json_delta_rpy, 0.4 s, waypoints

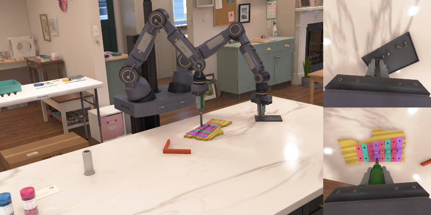R 355 51 901, -1 0 -100, 35 -93 0, 29. L 447 428 781, -1 -1 -100, 99 16 -1, 12. Base. Camera 1759 -1112 1434, -80 52 -28, 56 83 -7

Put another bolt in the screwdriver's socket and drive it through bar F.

{"right": {"position": {"x": -0.1, "y": -0.7, "z": -3.5}, "rotation": {"roll": 0.3, "pitch": -0.1, "yaw": -0.1}, "grip": 0.00}, "left": {"position": {"x": 0.2, "y": -0.3, "z": -3.3}, "rotation": {"roll": 0.1, "pitch": -0.1, "yaw": 0.0}}, "base": {"forward": 0.0, "left": -0.1, "turn_left": 0.0}}
